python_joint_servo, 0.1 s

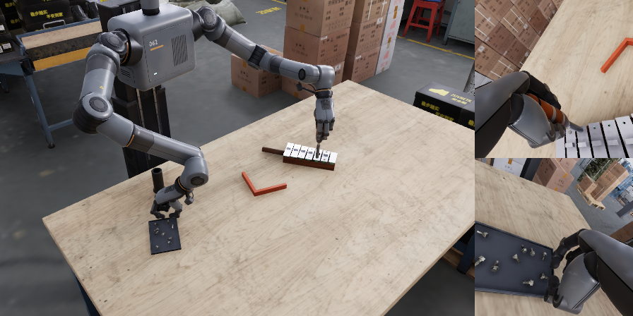R joints 57 59 -92 99 85 -92 -159, 415 -316 22, -2 -3 -100, -84 -55 3, 3, tips 18 32 108, 25 60 109, 6 44 75, -13 40 67. L joints 26 45 -18 91 64 -69 -25, 629 283 159, 0 4 -100, -71 71 3, 21, tips 16 -27 123, 25 -65 124, 6 -65 125, -14 -43 56. Torso joints 706. Base. Camera 1245 -891 991, -53 60 -59, 75 66 -1
right.servo_j([0.989, 1.035, -1.604, 1.735, 1.483, -1.610, -2.770])
right.gripper.move(0.003)
right.move_thumb(0.018, 0.032, 0.108)
right.move_index(0.025, 0.060, 0.109)
right.move_middle(0.006, 0.044, 0.075)
right.move_ring(-0.013, 0.040, 0.067)
left.servo_j([0.462, 0.787, -0.319, 1.582, 1.123, -1.199, -0.439])
left.gripper.move(0.021)
left.move_thumb(0.016, -0.027, 0.123)
left.move_index(0.025, -0.065, 0.124)
left.move_middle(0.006, -0.065, 0.125)
left.move_ring(-0.014, -0.043, 0.056)
torso.move(0.706)
base.move(0.000, 0.000, 0.000)

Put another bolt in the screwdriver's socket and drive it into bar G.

right.servo_j([0.989, 1.034, -1.604, 1.734, 1.483, -1.610, -2.770])
right.move_index(0.025, 0.059, 0.109)
left.servo_j([0.460, 0.784, -0.323, 1.578, 1.120, -1.195, -0.441])
left.gripper.move(0.006)
left.move_thumb(0.020, -0.058, 0.111)
left.move_index(0.024, -0.050, 0.119)
left.move_middle(0.006, -0.049, 0.118)
left.move_ring(-0.013, -0.042, 0.057)
